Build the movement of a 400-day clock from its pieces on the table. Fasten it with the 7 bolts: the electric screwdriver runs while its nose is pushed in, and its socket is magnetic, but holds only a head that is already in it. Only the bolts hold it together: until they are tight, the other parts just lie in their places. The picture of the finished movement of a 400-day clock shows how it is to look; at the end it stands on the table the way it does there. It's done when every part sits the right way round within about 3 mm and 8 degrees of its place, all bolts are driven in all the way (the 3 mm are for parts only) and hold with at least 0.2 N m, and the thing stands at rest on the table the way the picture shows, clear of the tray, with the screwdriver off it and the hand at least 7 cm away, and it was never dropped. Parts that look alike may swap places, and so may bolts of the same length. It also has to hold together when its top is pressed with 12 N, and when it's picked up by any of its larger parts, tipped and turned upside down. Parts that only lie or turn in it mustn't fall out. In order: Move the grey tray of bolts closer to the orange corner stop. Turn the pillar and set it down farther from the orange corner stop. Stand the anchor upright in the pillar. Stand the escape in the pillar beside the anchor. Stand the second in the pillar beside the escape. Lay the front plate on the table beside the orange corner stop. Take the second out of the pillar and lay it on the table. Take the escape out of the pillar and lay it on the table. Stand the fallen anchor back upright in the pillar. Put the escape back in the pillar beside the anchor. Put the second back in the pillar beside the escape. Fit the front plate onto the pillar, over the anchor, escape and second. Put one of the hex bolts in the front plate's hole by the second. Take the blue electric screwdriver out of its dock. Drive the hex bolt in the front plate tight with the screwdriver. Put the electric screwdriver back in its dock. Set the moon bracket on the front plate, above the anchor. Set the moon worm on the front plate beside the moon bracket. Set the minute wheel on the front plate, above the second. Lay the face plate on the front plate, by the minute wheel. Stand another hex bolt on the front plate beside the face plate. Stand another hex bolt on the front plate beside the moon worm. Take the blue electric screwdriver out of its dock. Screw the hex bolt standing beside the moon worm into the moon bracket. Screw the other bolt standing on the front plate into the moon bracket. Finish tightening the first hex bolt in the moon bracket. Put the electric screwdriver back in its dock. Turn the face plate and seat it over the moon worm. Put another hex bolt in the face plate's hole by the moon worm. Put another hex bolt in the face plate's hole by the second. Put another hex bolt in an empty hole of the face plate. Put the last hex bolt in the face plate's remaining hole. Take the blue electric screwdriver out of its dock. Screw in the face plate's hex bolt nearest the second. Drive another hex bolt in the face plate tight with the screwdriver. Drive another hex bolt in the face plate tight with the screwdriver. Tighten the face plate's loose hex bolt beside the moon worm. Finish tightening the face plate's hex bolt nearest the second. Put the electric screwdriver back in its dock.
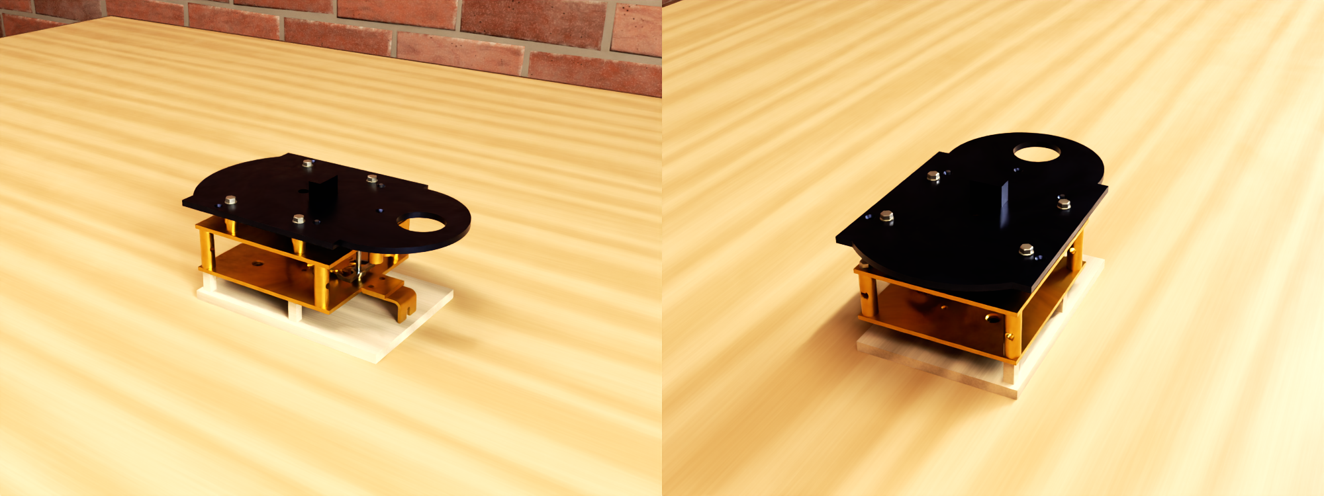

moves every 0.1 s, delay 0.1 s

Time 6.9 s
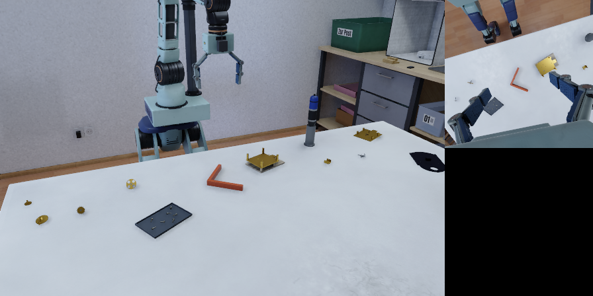C525 R501582560502600501594498535138e451501631

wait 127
R499501498500501500500
R497505494500502500500
R494510487500505500478
R491516479500508500500
R487522470500511500500
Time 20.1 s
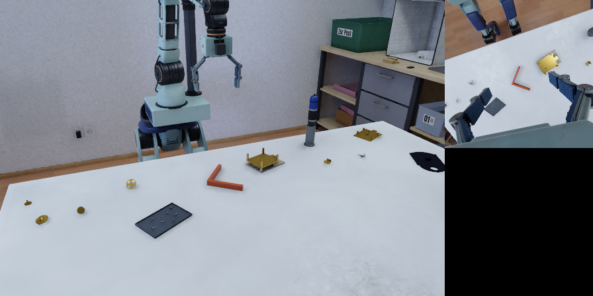C525 R499585556502600501595498530130e452502630

R485526463500513500500
R483529461500514500500
R481530459499515500500
R482529460499515500500
R482529460499515500500
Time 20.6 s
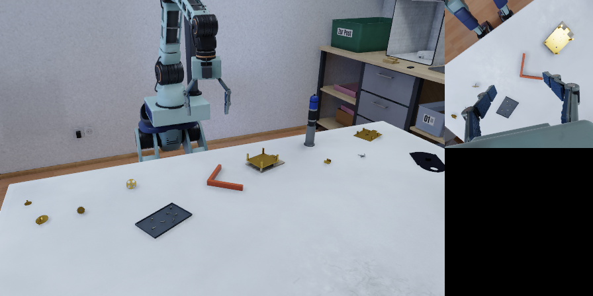C525 R490600536502600501600498504116e457506615

R483529461499515500500
R483529460499515500500
R483529460499514500500
R483529461499514500500
R482528461499515500500
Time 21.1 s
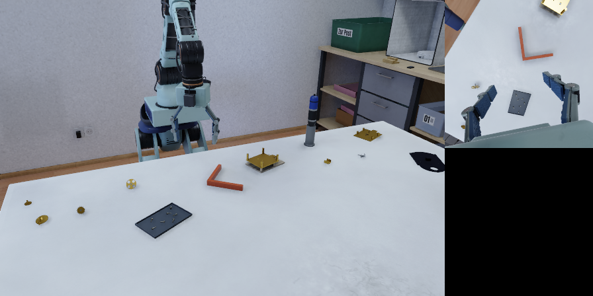C525 R482615516502600501598498479116e462516595

R482528460499515500500
R483528460499514500500
R484528461499514500500
R483530460499515500500
R484530462499515500500
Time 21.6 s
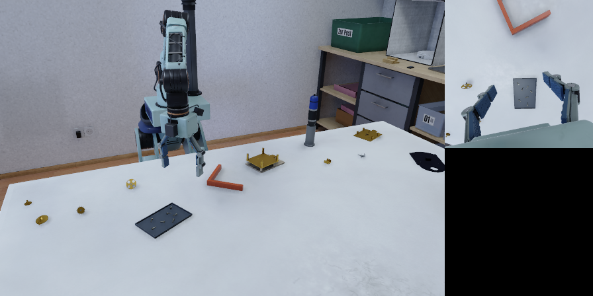C525 R473630494502600501588499453116e463533576

R485530465498513500500
R488530471498511500500
R491527479499508500500
R496524488499504500500
R499519494
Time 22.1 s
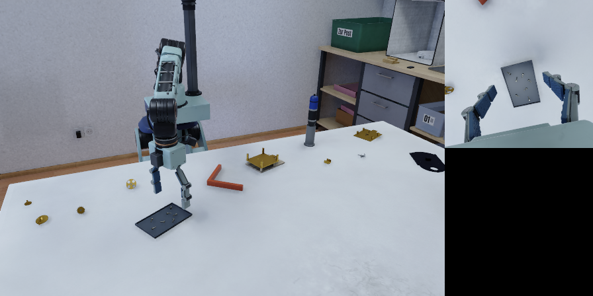C525 R465647476501600500575499434116e460555561

R500513498
R499507500
R500503500
hold
hold
hold
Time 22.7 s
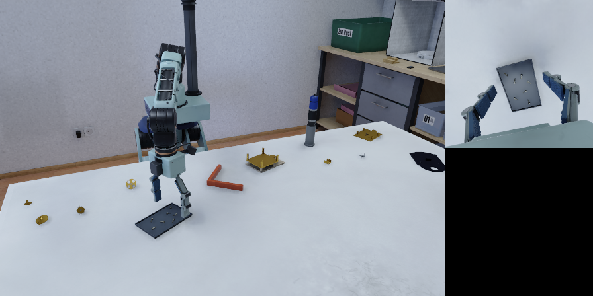C525 R465653476502600499575498434116e459559560

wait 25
R500502500
R500505501
R500510502
R501513502
R501513501
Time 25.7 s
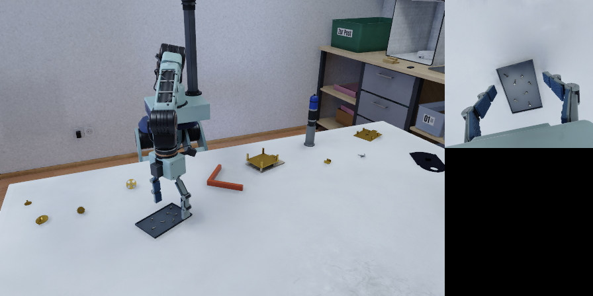C525 R465655476502600499575498434116e460559560

R500511501
R499507501
R499504500
R500502500
hold
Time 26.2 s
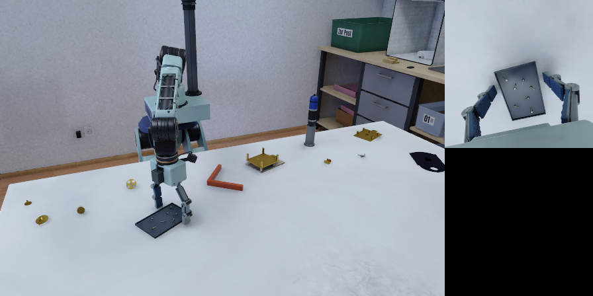C525 R465660476502600499575498434116e460561559

hold
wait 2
R500501500
R500503500
R500504500
R500504500
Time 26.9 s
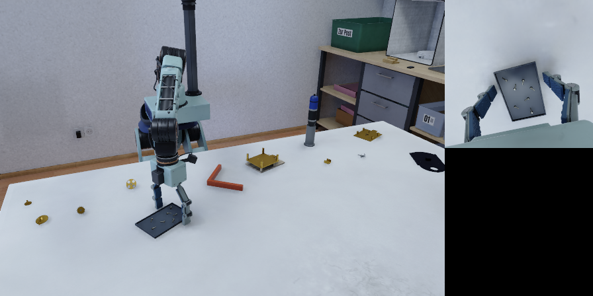C525 R465661477502600499575498434116e460561559

R500500500
hold
hold
hold
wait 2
R500498500
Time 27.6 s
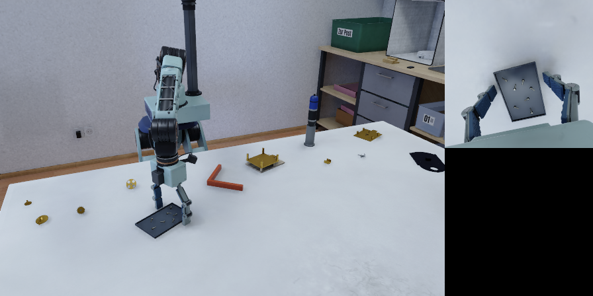C525 R465661476502600499575498434116e460561559

R500495500
R500495500
hold
hold
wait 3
R500500500500500500465
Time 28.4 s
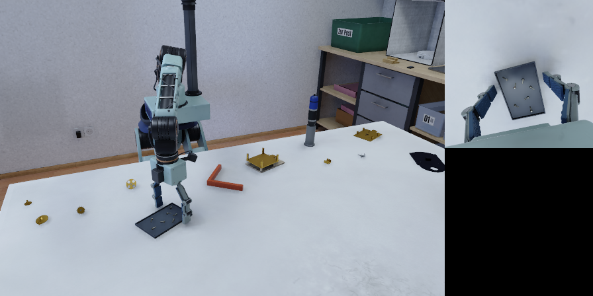C525 R465659477502600499575498434116e460561559

hold
hold
hold
hold
hold
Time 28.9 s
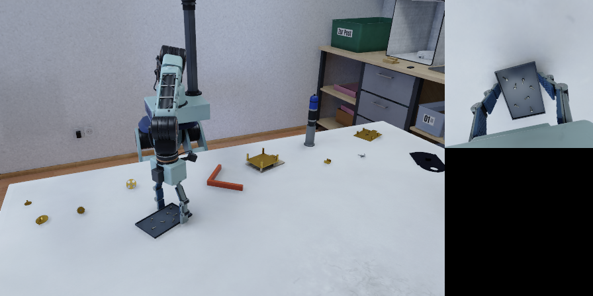C525 R465659477501600499575499434095e460561559

hold
hold
hold
hold
hold
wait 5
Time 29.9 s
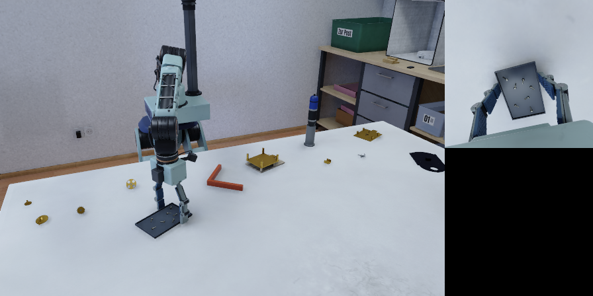C525 R465659477501600499575498434095e460561559

hold
hold
hold
hold
hold
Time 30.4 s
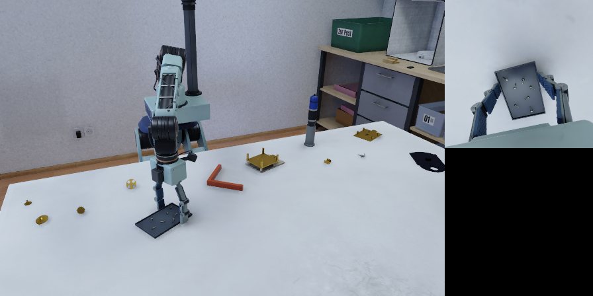C525 R465659477501600499575499434095e460561559

hold
hold
hold
hold
hold
hold
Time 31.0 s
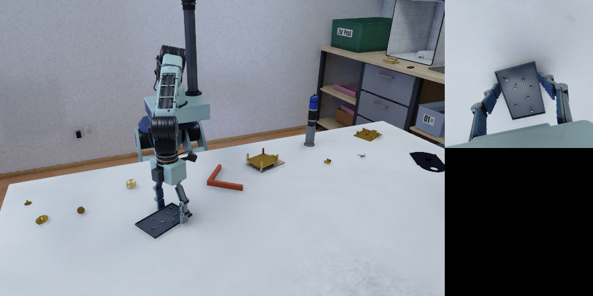C525 R465659477501600499575498434095e460561559

hold
hold
hold
hold
hold
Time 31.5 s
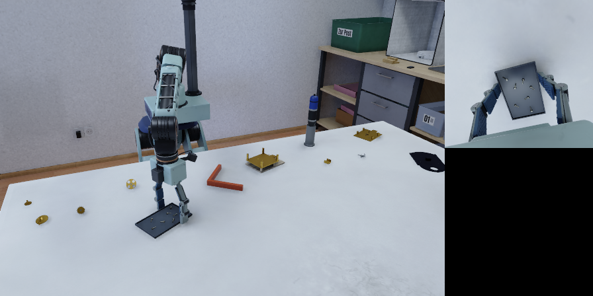C525 R465659477501600499575498434095e460560559

hold
hold
hold
hold
hold
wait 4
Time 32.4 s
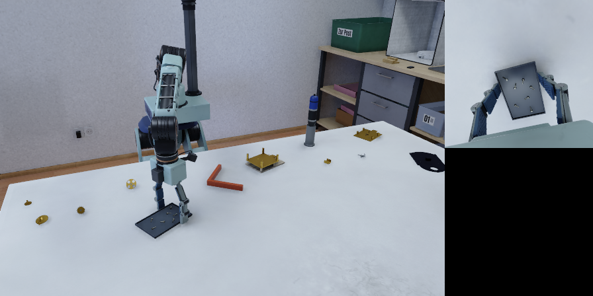C525 R465659477502600499575498434095e460560559

R500499499
R500497499
R500494499
R500491499e500491500
R500487499
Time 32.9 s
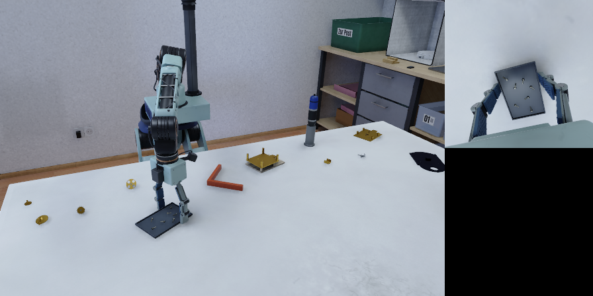C525 R465659477502600500575499434095e460561559

R499482500e501484501
R500484501
R500484500e501485501
R500486500
R499486499498500501500e501485500
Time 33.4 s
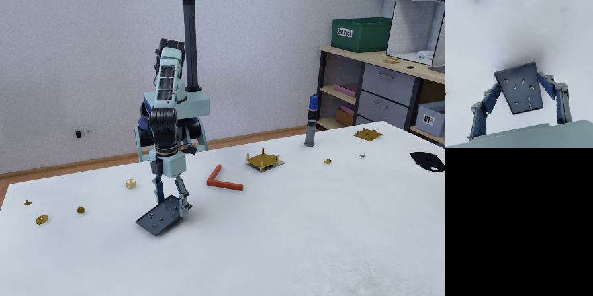C525 R465652477502600500575499434095e460555559

R500489500
R500489499e501489500
R500494501500500500500
R500493500
hold
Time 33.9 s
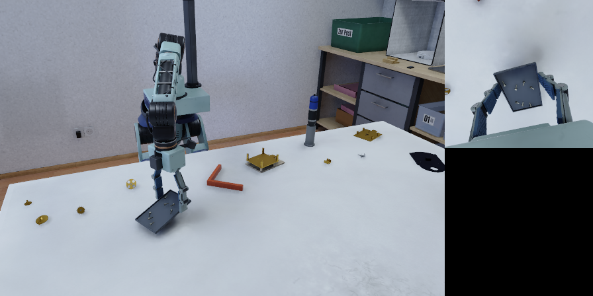C525 R465648476502600500575498434095e459550559

hold
R500496500499500501500
hold
hold
hold
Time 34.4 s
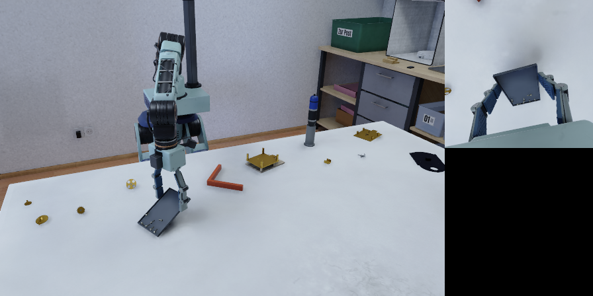C525 R465648476501600499575498434095e460550559

R500498502
R500498505
R500498510500501500500
R500498514
R499498519500503500500
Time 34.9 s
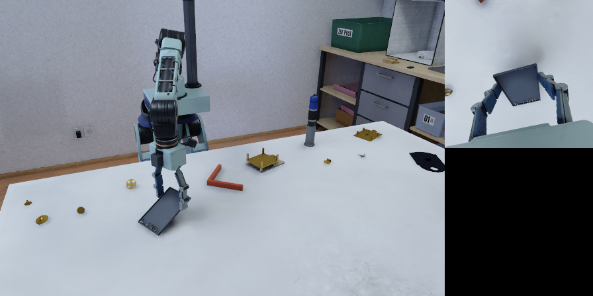C525 R465648479501600498575498434095e460547561

R500498524501504500500
R499498528501504500500
R498498530501504500500
R498498535501504500500
R499499537501504500500
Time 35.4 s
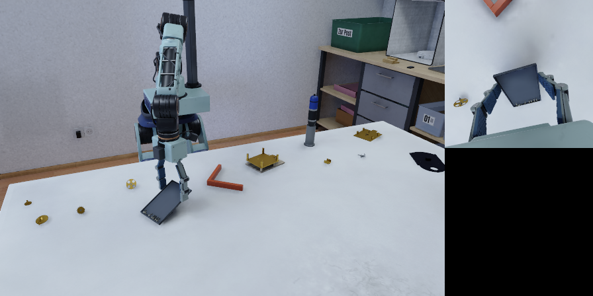C525 R465648490501600498572497431096e462535567

R499499538501505500500
R499499538501504500500
R499498538501504500500
R499499538501504500500
R499499538501504500500
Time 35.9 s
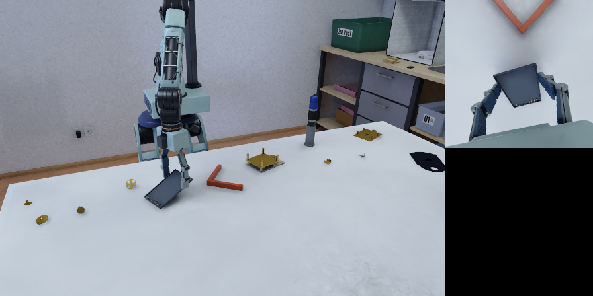C525 R464649512501600497567497426096e463522577

R499499537501504500500
R499499538502504500500
R499499536502504500500
R500501535501505500500
R499502532501505500500
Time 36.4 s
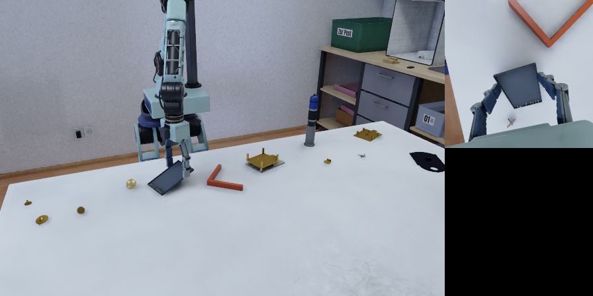C525 R464650530501600498563498423096e463513587

R499503527501503500500
R499504522501503500500
R499506518
R499507515501502500500
R500507510
